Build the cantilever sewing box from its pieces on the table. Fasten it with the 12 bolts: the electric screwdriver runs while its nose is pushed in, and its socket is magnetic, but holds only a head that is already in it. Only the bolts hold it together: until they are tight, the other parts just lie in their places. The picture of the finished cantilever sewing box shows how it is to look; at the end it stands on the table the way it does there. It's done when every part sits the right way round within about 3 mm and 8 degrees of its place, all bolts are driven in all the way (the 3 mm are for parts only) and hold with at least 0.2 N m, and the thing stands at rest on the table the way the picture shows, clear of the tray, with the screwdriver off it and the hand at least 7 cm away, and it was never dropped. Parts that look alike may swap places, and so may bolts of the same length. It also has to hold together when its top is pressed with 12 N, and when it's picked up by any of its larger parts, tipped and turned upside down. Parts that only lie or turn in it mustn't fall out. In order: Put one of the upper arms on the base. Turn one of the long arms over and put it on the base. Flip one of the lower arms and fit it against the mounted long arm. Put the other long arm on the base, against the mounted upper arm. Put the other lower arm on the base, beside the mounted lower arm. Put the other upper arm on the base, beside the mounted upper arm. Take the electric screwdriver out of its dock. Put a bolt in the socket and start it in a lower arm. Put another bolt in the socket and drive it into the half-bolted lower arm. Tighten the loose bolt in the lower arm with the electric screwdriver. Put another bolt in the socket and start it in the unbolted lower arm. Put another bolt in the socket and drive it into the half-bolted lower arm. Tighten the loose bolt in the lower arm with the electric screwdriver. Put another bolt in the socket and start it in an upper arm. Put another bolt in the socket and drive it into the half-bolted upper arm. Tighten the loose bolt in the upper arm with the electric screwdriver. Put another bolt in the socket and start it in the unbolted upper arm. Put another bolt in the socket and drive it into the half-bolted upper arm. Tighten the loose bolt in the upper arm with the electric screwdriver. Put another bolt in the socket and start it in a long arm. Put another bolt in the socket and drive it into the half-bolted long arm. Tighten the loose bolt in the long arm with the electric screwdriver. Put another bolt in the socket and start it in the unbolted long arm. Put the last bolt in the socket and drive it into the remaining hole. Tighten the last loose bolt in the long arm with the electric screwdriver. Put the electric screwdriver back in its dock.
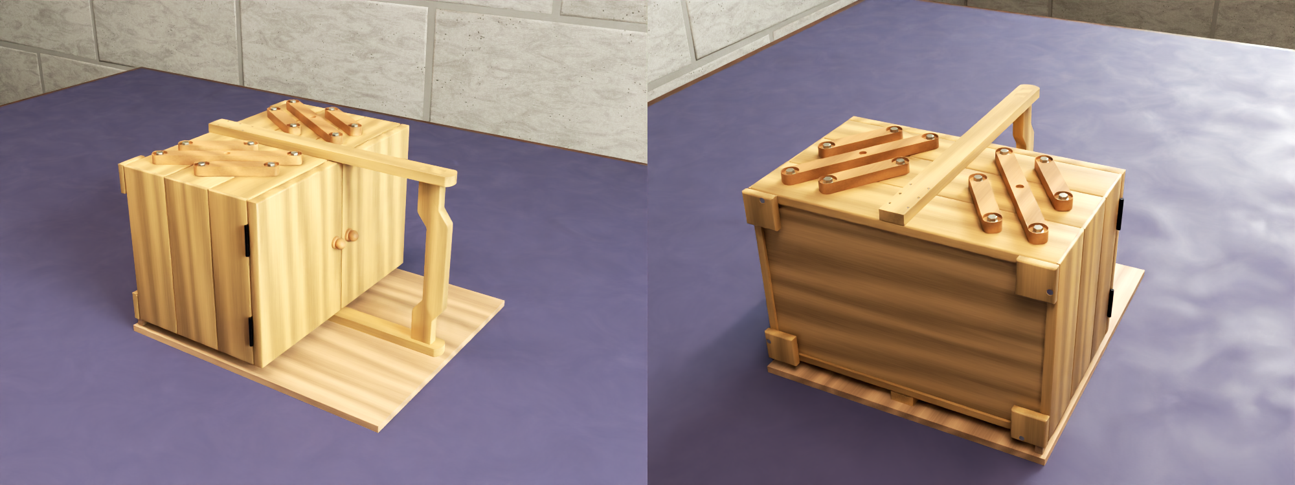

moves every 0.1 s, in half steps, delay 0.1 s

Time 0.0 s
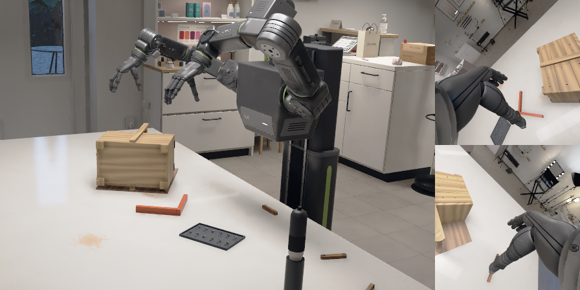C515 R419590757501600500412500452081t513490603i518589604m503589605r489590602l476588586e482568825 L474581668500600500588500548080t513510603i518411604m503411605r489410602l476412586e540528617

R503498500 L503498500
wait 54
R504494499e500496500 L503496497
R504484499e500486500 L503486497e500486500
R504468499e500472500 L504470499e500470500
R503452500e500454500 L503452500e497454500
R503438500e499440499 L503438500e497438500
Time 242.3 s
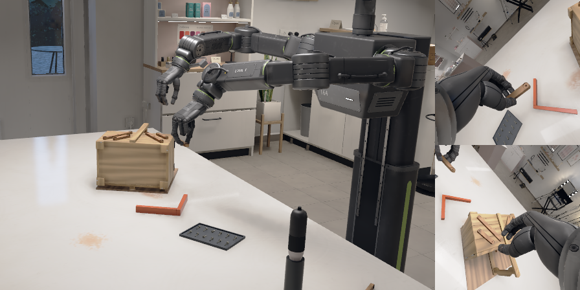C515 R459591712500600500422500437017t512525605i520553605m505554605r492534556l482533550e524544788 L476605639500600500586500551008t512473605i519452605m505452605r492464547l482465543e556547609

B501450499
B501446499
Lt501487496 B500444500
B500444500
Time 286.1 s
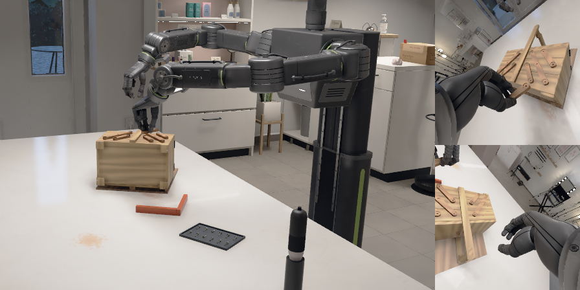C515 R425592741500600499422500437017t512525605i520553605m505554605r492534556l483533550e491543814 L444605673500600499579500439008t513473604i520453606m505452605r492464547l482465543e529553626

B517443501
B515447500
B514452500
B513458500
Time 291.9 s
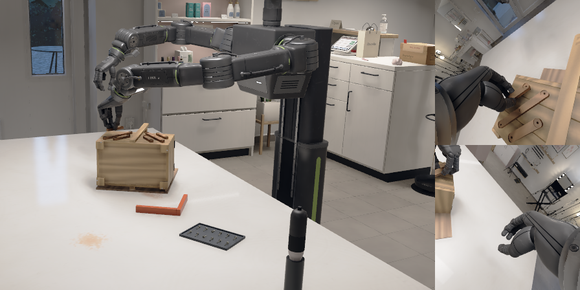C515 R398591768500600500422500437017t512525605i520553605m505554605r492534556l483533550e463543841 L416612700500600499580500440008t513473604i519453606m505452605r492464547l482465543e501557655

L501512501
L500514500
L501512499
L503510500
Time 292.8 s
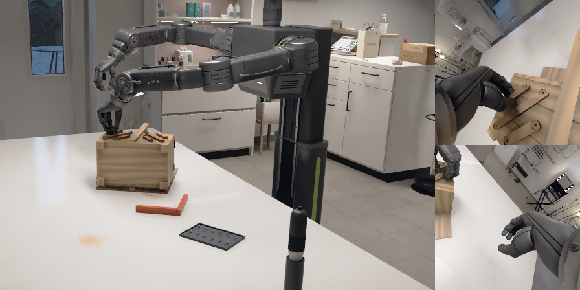C515 R398591768500600500422500437017t512525605i520553605m505554605r492534556l483533550e463543841 L415615701500600499580500440008t513473604i519453606m505452605r492464547l482465543e501559656

hold
hold
L503500500
L503502500
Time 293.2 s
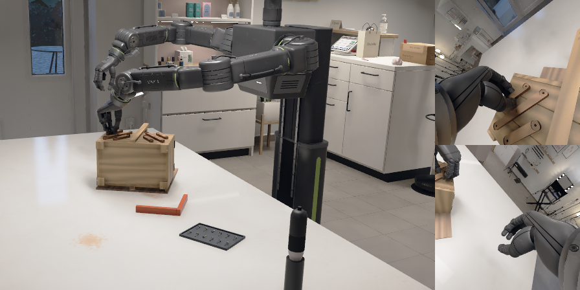C515 R398591768500600500422500437017t512525605i520553605m505554605r492534556l483533550e463543841 L415615701500600499580500440008t513473604i520453605m505452605r492464547l482465543e501559656

hold
L504502499
hold
L504502499
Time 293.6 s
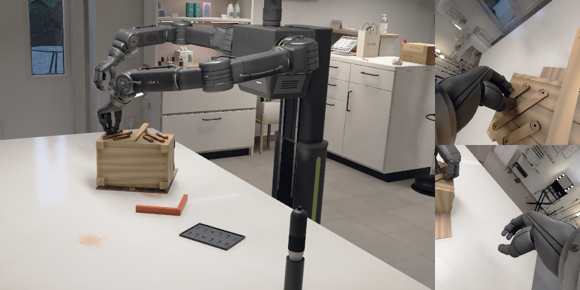C515 R398591768500600500422500437017t512525605i520553605m505554605r492534556l483533550e463543841 L415616701500600499580500440008t513473604i520453605m505452605r492464547l482465543e501560656

hold
L503502500
L503502500
L503498500
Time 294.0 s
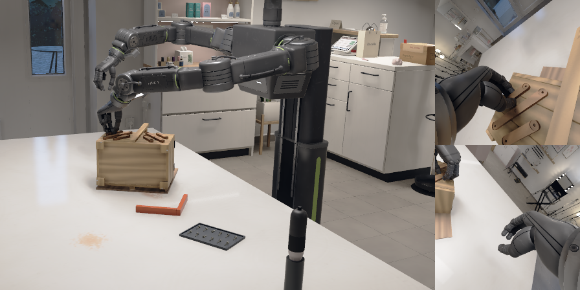C515 R398591768500600500422500437017t512525605i520553605m505554605r492534556l483533550e463543841 L415616701500600499580500440007t512473604i520453605m505452605r492464547l482465543e501560656

hold
hold
hold
hold
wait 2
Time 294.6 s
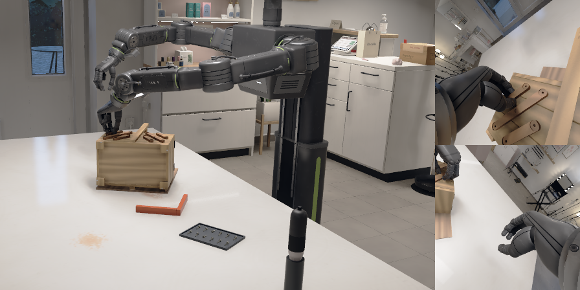C515 R398591768500600500422500437017t512525605i520553605m505554605r492534556l483533550e463543841 L415616701500600499580500440007t512473604i520453605m505452605r492464547l482465543e501560656

Lt501493499i499504499m500503499
Lt499500500i500501500m500501500
Lt500501500i500499500m500499500
Lt500501500i500498500m500498500
Lt500501500i500497500m500497500
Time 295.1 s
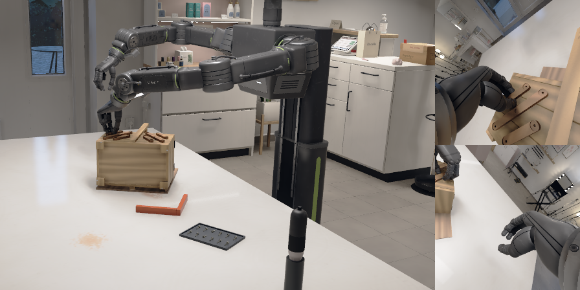C515 R398591768500600500422500437017t512525605i520553605m505554605r492534556l483533550e463543841 L415616701500600499580500440011t512475605i520452605m505451606r492464547l482465543e501560656

Lt500502500i500497500m500497500
Li500497500m500497500r500501501l500500501
hold
Lr500500501
Lt501501499
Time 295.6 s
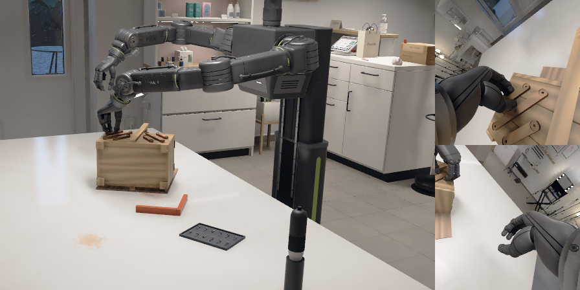C515 R398591768500600500422500437017t512525605i520553605m505554605r492534556l483533550e463543841 L415616701500600499580500440016t513477604i520448605m505447606r491464548l482465543e501560656

hold
hold
Lt500498500
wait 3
Li500499500m500499500r500501502l500501502
L504496499r500501503l500501503
L504492499r500501503
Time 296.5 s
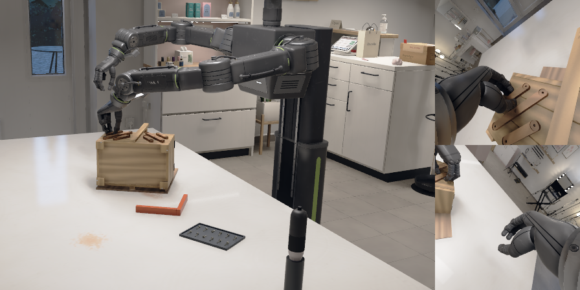C515 R398591768500600500422500437017t512525605i520553605m505554605r492534556l483533550e463543841 L415616701500600499580500440015t513475604i520448605m505447605r492465549l482466545e501560656

L503484500i500499500r500501502l500501502
L501476499r500501503l500501502
L495466489r500501503l500501503
L482458473r500500503
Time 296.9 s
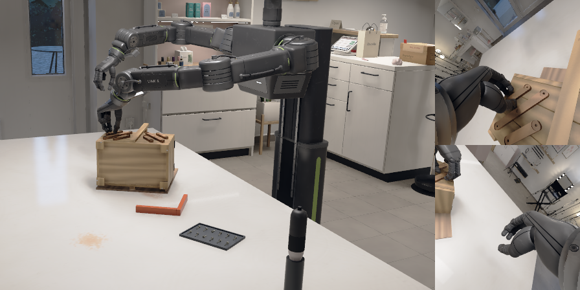C515 R398591768500600500422500437017t512525605i520553605m505554605r492534556l483533550e463543841 L415614701500600499580500440016t513475604i520447605m505446606r492466552l482467548e501558656

L474456461r500500502
L471462458
L480474467r500500501
L489486480
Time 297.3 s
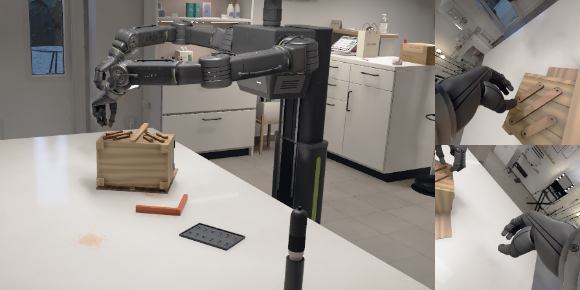C515 R398591768500600500422500437017t512525605i520553605m505554605r492534556l483533550e463543841 L411607695500600500580500440016t513475604i520446605m505446606r492466555l482467549e499556658

L497492491
hold
hold
hold
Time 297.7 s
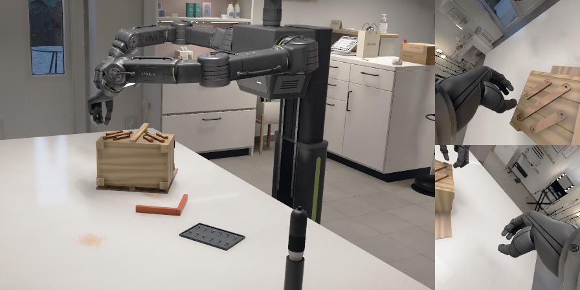C515 R398591768500600500422500437017t512525605i520553605m505554605r492534556l483533550e463543841 L410606693500600499580500440016t513475604i520446605m505446606r492466555l482467549e499556659

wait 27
Rt500498500i500504501
Rt500489502i500514503m500508502r500499508l500499502
Rt500476501i499525502m499521503r499506529l501497517
Rt500470499i498526499m498526502r498534545l498515537
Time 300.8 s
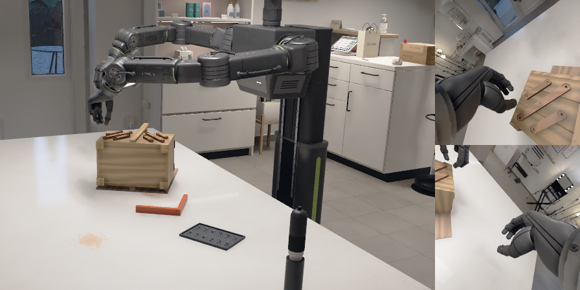C515 R398591768500600500422500437039t512514606i520568608m505563607r491532567l483531555e463543841 L410606693500600499580500440016t513475604i520446605m505446606r492466555l482467549e499556659

Rt501475497i498521496m498526498r498549537l493544536
Rr499544517l491553518
Rm499509498r500528501l496536501
Rr500514498l500516494
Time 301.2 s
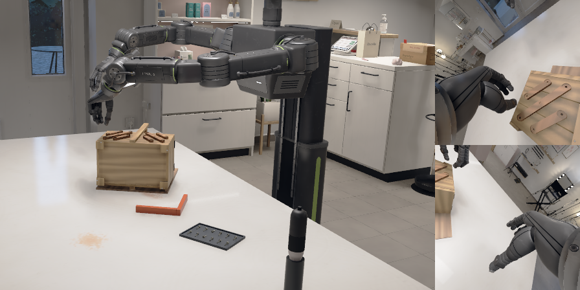C515 R398591768500600500422500437081t513490603i518585605m503588606r490583604l475580590e463543841 L410606693500600499580500440016t513475604i520446605m505446606r492466555l482467549e499556659

Rl501508496
B500502500
Rl500502499 B499506500
B497513500
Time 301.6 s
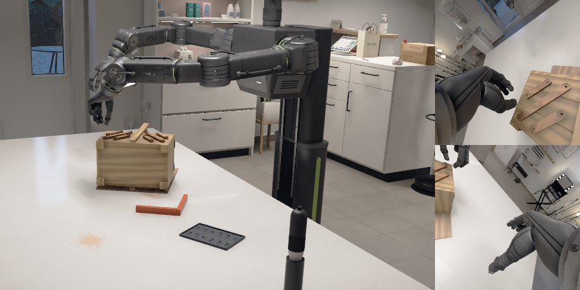C515 R398592768500600499422500437081t513489603i518586605m503589606r490590602l476588586e464543840 L410606693500600499580500440016t513475604i520446605m505446606r492466555l482467549e500556658

B496521500
Rl500501500 B495528500
B494535500
B493541500
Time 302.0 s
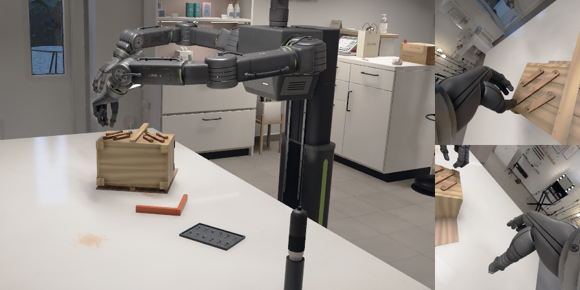C515 R406591758500600499422500437081t513489603i518586605m503589606r490590602l476588586e471543831 L418606683500600499580500440016t513475604i520446605m505446606r492466555l482467549e507556648

B492547499
B490552499
B489557500
B489561500
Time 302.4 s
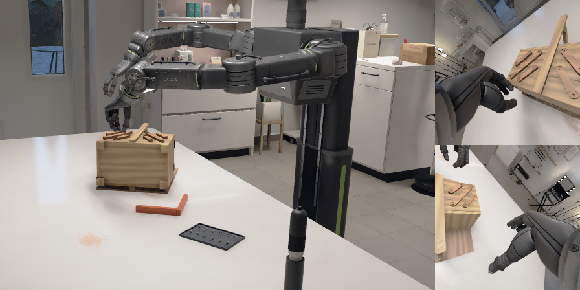C515 R420592741500600499422500437081t513489603i518586605m503589606r490590602l476587586e486543813 L432606666500600499580500440016t513475604i520446605m505446606r492466555l482467549e521556631

B489564500
B488567500
B487569500
B487571500
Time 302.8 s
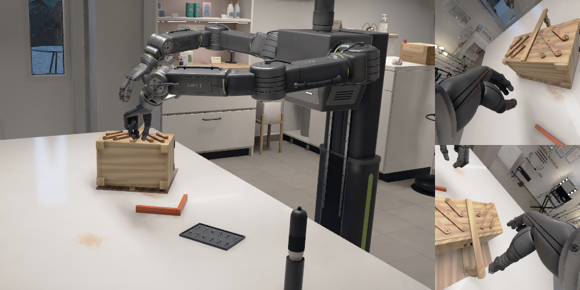C515 R438592718500600500422500437081t513489603i518586605m503589606r490590602l476587586e504543791 L450606643500600500580500440016t513475604i520446605m505446606r492466555l482467549e539556608

B487571500
B487571499
B487570499
B488568500
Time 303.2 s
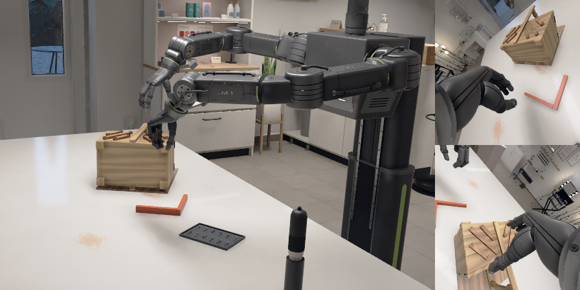C515 R458591694500600500422500437081t513489603i518586605m503589606r490590602l476587586e524543766 L470606619500600500580500440016t513475604i520446605m505446606r492466555l482467549e559556584

B488566500
B489563500
B489559500
B490554500
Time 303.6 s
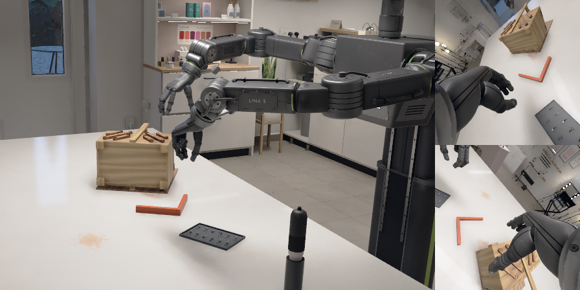C515 R476591672500600500422500437081t513489603i518586605m503589606r490590602l476587586e542543745 L488606597500600500580500440016t513475604i520446605m505446606r492466555l482467549e576556562

B491549499
B492544499
B493538500
B495531500
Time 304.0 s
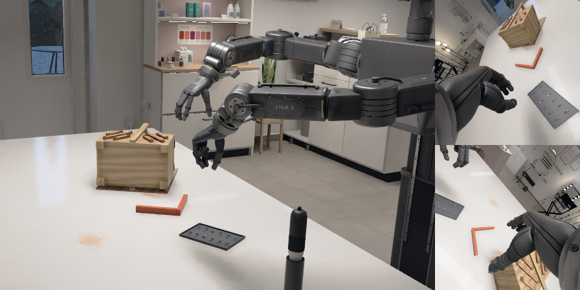C515 R488591657500600500422500438081t513489603i518586605m503589606r490590602l476587586e554543729 L500606582500600500580500440016t513475604i520446605m505446606r492466555l482467549e589556547

B496525500
B497518500
B498510500
hold
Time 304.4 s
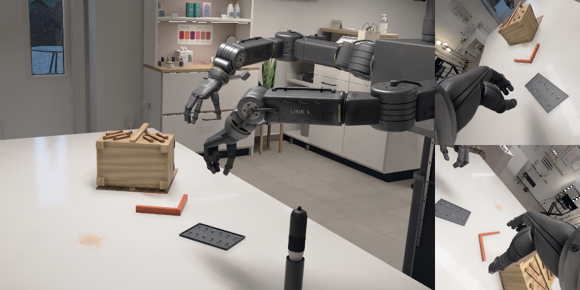C515 R494591650500600500422500438081t513489603i518586605m503589606r490590602l476587586e559543723 L505606575500600500580500440016t513475604i520446605m505446606r492466555l482467549e594556541

hold
hold
hold
hold
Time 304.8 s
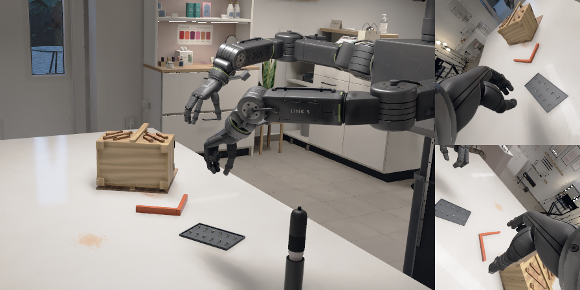C515 R493592651500600499422500438081t513489603i518586605m503589606r490590602l476587586e559543723 L505606576500600499580500440016t513475604i520446605m505446606r492466555l482467549e594556541

hold
hold
hold
hold
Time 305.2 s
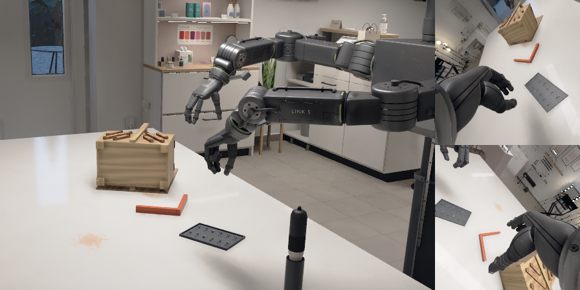C515 R493591651500600500422500438081t513489603i518586605m503589606r490590602l476587586e559543723 L505606576500600499580500440016t513475604i520446605m505446606r492466555l482467549e594556541

hold
hold
hold
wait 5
R506500495500498503500 L509498495500498500500
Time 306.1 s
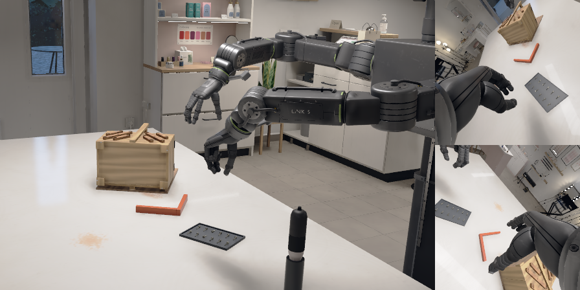C515 R493591651500600500422500438081t513489603i518586605m503589606r490590602l476587586e559543723 L505606576500600499580500440016t513475604i520446605m505446606r492466555l482467549e594556541

R510502488501496504500t499502501i500501500m500498500r500498500l500499500 L516496485500496500500
R521508472503490511500t499501500i500503499m501500500r500499500l500501499 L531494468500490500500
R532512456504484518500t500502501i500501500m500498500r500498500l500501500 L548490449500486500500
R543518438505478526500t500501500i500501500m500500499r500501500 L564486428500480500500
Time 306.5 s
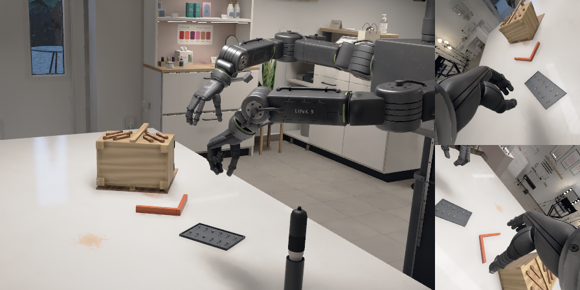C515 R495593647495600501425497434081t513490603i518588605m503589606r490589602l477585587e559543723 L508606572500600499582500443016t513475604i520446605m505446606r492466555l482467549e597555534

R550522425506474530500m500499500r500500499 L579482412500474500500e572478402
R556526417506470533500r500500499e478502477 L586482402500470500500
R558528412506468536500i500499500r500499500 L592482399501470499500
R558528412506466536500i500499500 L593480398501470499500
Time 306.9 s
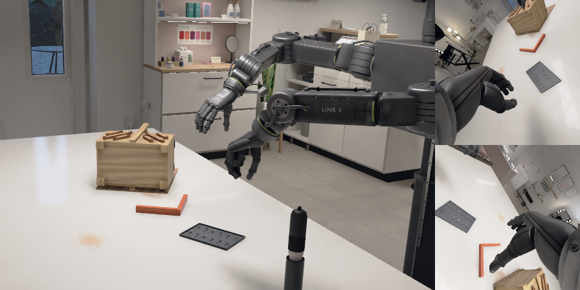C515 R503597635477597502438487423081t513491603i518587605m503588605r490588602l477587586e556544720 L521603557499600499590500457016t513475604i520446605m505446606r492466555l482467549e611552518

R560528413506466536500t500501501r500499501l500501499 L593480398501470499500e600478425
R559528414506466536500m500499500l500499500e460512452 L593482398501468499500
R559528414505466534500m500500499l500501500 L593484398501468499500
R559528414505466534500i500499500m500499499r500499500l500497502 L593482398501468499500
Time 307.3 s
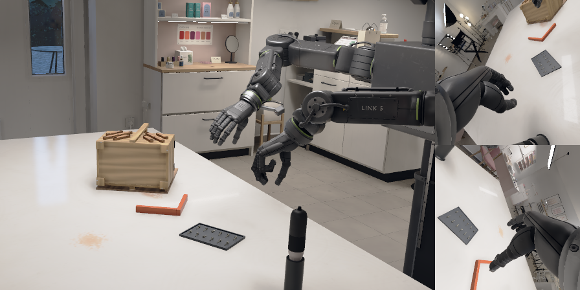C515 R511601620457591500457480412081t513492604i518587605m503587605r490587602l477587586e550546713 L536600540499600500596501473016t513475604i520446605m505446606r492466555l482467549e628548506

R559530414506466536500t500501500i500499501m500499500 L592484396500470500500
R559530414506466536500l500499501 L592484396499470499500
R556530414505466537500m500499500r500499500 L592482396500468497500
R557530415505466537500i500499500m500499500e464534418 L591482398500468497500
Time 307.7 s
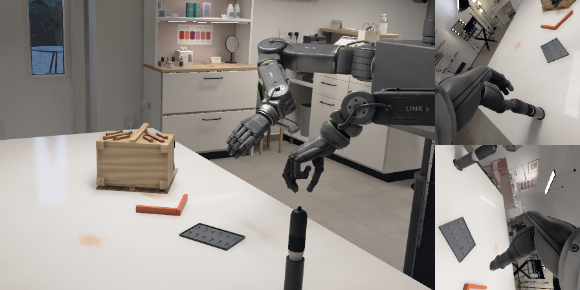C515 R519606606441580494479477405080t513493604i518586605m503586605r490586602l476585587e544550702 L550598523499600499600501490016t513475604i520446605m505446606r492466555l482467549e646547499

R557532415506468536500t500501500r500500499 L591482398501468499500
R556532417506468536500i500499500m500499500r500499500l500499501 L592482399500470500500
R555532415506468536500i500499500r500499500 L592482399500468500500
R555530415506466536500m500499500e483536409 L590482401499468499500
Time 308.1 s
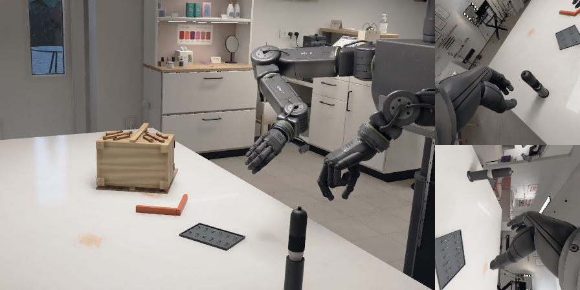C515 R528611592428567484501478402078t513494604i518585605m503585605r490585602l476584588e539556688 L565595507499600500600501508016t513475604i520446605m505446606r492466555l482467549e663546498

R555530415506466536500t500501500i500499500m500499500r500499500l500499500 L589484399499468499500
R556530417506466536500m500499500r500499500 L585484403499472499500
R555532418506466536500t500501500m500499500l500502499e497532409 L577486413499474499500
R553530419506466536500i500499500m500499500r500499500l501498501 L563488430501478499500
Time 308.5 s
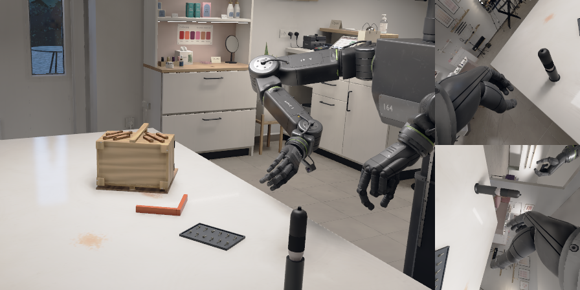C515 R536616577420552472523485404076t513495604i518583605m503584605r490584602l476584588e537562673 L579593490500600500597501525016t513475604i520446605m505446606r492466555l482467549e677546499

R553532419506468536500t500501500l500499501 L548490449501484499500
R550532419506468536500m500499500r500499500e510526411 L529492470500490500500
R550532419506466536500t500501500l500502499
R550532419506466536500i500499500m500498500r500499500l500499500 L506496497
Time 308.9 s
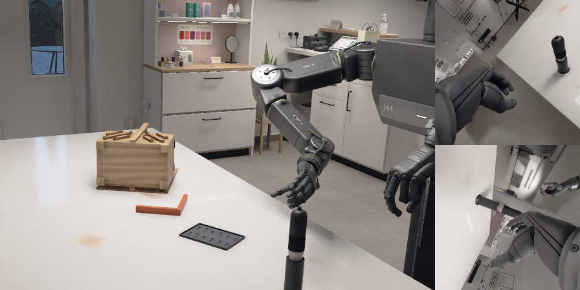C515 R544621563417537459543495410074t513496604i518582605m503583605r490583602l476583588e538567658 L585592483500600500595500532016t513475604i520446605m505446606r492466555l482467549e682547500

R550530419506466536500t500501500l500499500e522518413
R550530419506466536500i500499500r500498500l500499500
R552530418506466536500i500499500e532528426
R549528424506468533500e534542446
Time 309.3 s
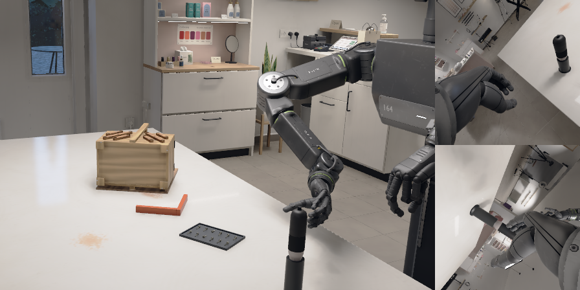C515 R552626548420522444559509420071t513497604i518581605m503582605r490582602l477579590e542570645 L585591483500600500595500532016t513475604i520446605m505446606r492466555l482467549e682547500

R544526430506472530500e534552463
R535520447505478526500e530550477
R525514462504484518500
R515508478503490511500e514524492
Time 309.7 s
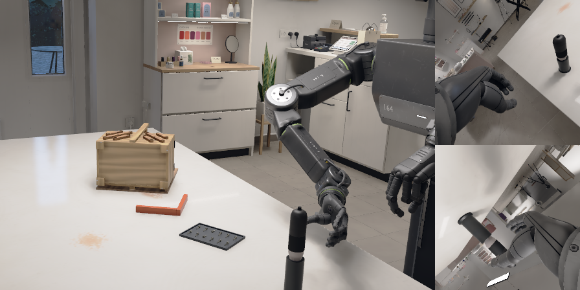C515 R559629538426512434567521429071t513497604i518581605m503581605r490581602l477579590e547578639 L585591483500600500595500532016t513475604i520446605m505446606r492466555l482467549e682546500

hold
hold
hold
hold
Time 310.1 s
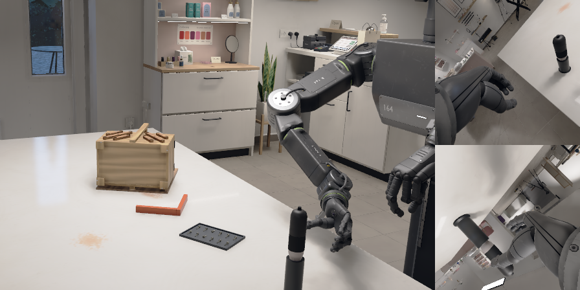C515 R560630536427510432568523430071t513497604i518581605m503581605r490581602l477579590e548580639 L585591483500600500595500532016t513475604i520446605m505446606r492466555l482467549e682547500

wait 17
R499498499
R492498494
R481498482
R465498469
R452496455
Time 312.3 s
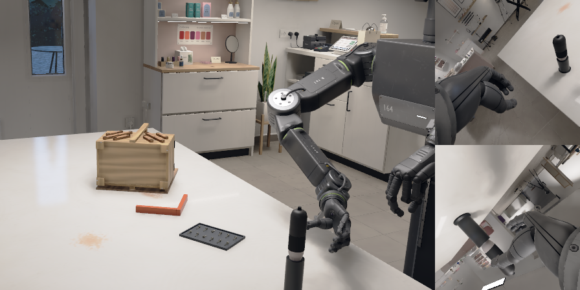C515 R558630534427511432568523430071t513497604i518581605m503581605r490581602l477579590e549580638 L585591483500600500595500532016t513475604i520446605m505446606r492466555l482467549e682547500

R441496446e518498467
R437498442500498500500
R437498442
R443500446
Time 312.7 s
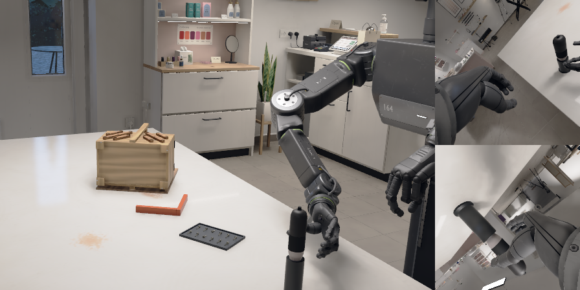C515 R548630525427510432568523431071t513497604i518581605m503581605r490581602l477579590e552580632 L585591483500600500595500532016t513475604i520446605m505446606r492466555l482467549e682546500

R449498452e529512461
R457496461
R467498471
R476498481
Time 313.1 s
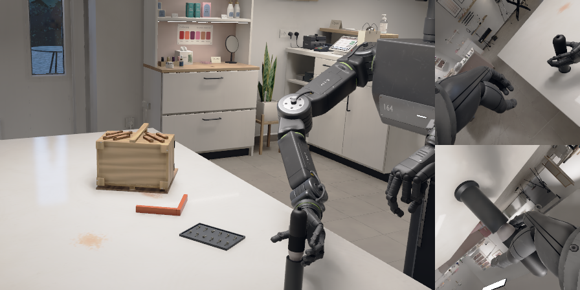C515 R540630516428510432569523431071t513497604i518581605m503581605r490581602l477579590e556582627 L585591483500600500595500532016t513475604i520446605m505446606r492466555l482467549e682547500

R486500491e519518491
R493498496
hold
hold
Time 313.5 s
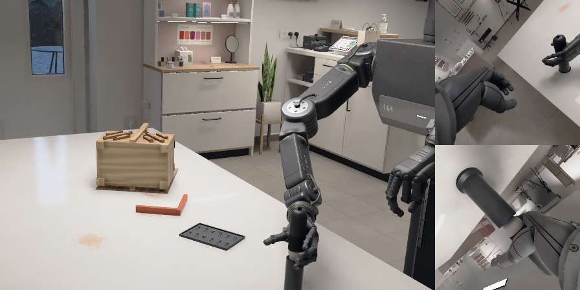C515 R537630514428511432569523431071t513497604i518581605m503581605r490581602l477579590e558584626 L585591483500600500595500532016t513475604i520446605m505446606r492466555l482467549e682547500

hold
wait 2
Rt500502500m500499500l499500500
Rt500507500i500494500m500493500r500494500l500493502
Rt500512500i500489500m500488500r500488500l500488501
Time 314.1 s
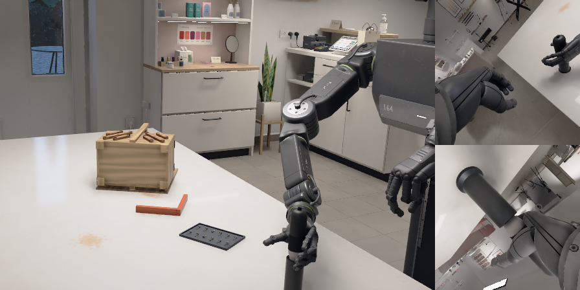C515 R537630514428510432568523431067t513500604i518579606m503579605r490580602l477576591e559584626 L585591483500600500595500532016t513475604i520446605m505446606r492466555l482467549e682547500

Rt499513500i500489500m500488500r500488500l500488500
Rt499512500i500489500m500488500r500488500
Rt500511500i500488500m500488500r500488500l499492499
Rt500510500i500488500m500488500r500488500l499495500
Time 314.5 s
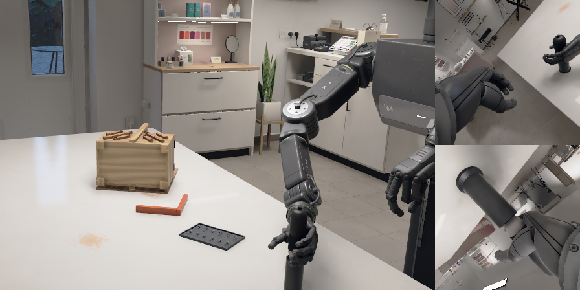C515 R537630514428510432568523431036t512515604i518564606m503564605r490564602l477563591e559584626 L585591483500600500595500532016t513475604i520446605m505446606r492466555l482467549e682547500

Rt501500500i500498500m499500500r500494500l500497500
Rt501509498i500495498m500498499r500496500l500498500
Rt502521494i500489497m500494498
Rt503531488i499482495m501490497
